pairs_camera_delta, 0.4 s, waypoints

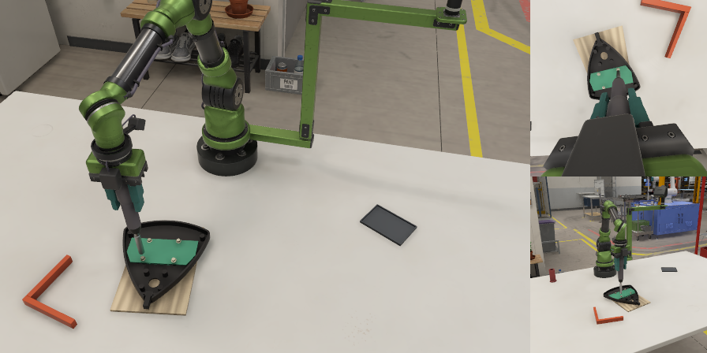R -272 51 953, 0 73 68, -99 -8 9, 35. Camera 878, 0 -74 -67

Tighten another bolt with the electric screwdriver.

position x=+0 y=+10 z=+6 rotation rx=-0.1 ry=-0.1 rz=+0.0 grip=-35
